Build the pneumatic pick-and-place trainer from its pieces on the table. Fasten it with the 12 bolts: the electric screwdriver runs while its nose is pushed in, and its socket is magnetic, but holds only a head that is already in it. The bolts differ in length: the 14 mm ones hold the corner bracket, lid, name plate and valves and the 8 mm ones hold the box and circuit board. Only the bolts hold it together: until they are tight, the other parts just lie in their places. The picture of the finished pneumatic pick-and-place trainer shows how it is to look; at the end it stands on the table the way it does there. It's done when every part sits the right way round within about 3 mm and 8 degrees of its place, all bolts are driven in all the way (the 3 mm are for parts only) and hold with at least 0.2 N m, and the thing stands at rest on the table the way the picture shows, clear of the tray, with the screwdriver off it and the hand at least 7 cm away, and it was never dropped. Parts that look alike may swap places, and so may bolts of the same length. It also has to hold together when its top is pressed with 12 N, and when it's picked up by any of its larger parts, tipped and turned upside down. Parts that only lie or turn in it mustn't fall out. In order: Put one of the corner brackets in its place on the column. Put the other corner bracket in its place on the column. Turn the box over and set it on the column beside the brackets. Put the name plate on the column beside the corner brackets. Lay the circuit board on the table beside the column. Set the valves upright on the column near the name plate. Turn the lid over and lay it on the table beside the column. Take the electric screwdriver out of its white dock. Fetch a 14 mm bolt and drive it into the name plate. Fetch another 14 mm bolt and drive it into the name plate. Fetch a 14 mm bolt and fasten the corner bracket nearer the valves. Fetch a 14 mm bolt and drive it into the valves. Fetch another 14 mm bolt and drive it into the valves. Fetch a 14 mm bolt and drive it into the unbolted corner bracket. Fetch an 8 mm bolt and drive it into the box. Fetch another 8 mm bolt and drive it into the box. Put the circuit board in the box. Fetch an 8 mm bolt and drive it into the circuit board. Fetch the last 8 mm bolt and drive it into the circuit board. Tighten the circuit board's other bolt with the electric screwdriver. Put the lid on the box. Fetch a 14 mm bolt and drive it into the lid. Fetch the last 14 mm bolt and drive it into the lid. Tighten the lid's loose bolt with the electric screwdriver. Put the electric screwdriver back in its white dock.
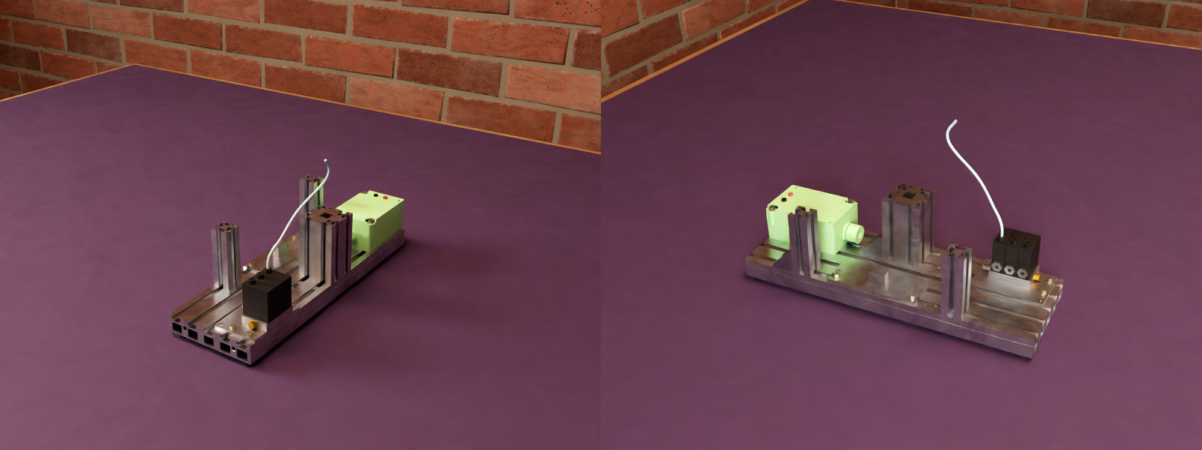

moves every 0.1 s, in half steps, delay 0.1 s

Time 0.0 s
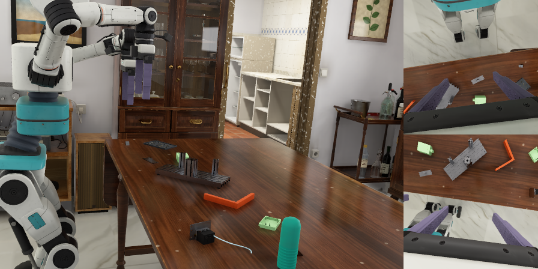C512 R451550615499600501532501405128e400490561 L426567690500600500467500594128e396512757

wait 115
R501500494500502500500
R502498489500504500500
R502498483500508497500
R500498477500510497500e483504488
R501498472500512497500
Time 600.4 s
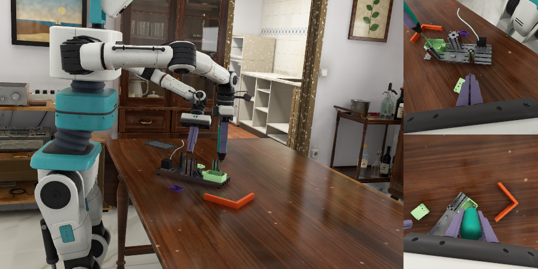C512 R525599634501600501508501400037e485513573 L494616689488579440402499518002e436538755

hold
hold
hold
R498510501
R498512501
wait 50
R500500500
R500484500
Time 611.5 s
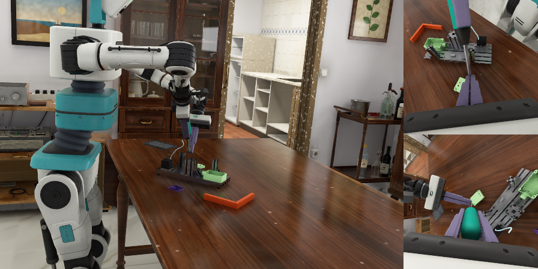C512 R491591670511579560509559420037e485512559 L495617690489580441402499518002e436538755

R501502502495466474500
R502502503494464472500
R502502503494462472500
R501502502495460471500 L499496496498500501500
R501502502494460469500
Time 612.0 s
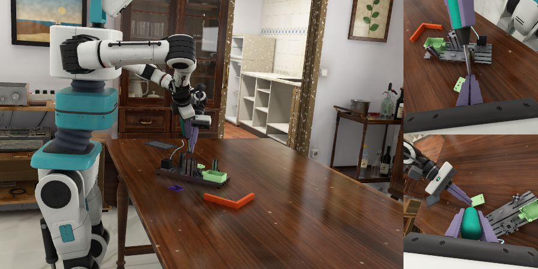C512 R491591670510579560549548428037e484507561 L495617690489580441402499518002e436538755

R501502502494460469500
R501502502494460469500
R500500500496468475500
R500500500498484487500
hold
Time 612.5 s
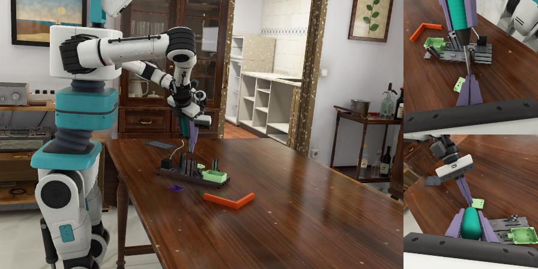C512 R491592670511579560580529448037e484503563 L495617690488580441402499517001e436538755

hold
hold
hold
hold
hold
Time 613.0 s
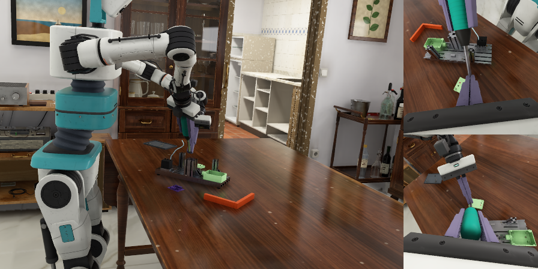C512 R491592670511580560581528448037e484503563 L495617690488580441402499518001e436538754

hold
hold
hold
hold
hold
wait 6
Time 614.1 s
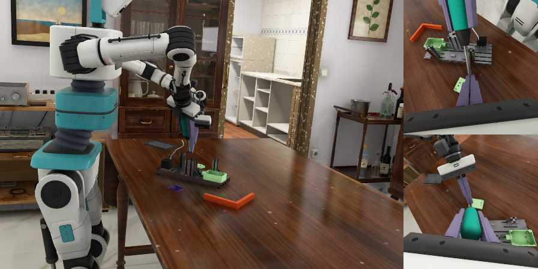C512 R491592670511580560581528448037e484503563 L495617690488580441402499518001e436538754

L499500498500500500515
L499500498500500500509
hold
L500498500
hold
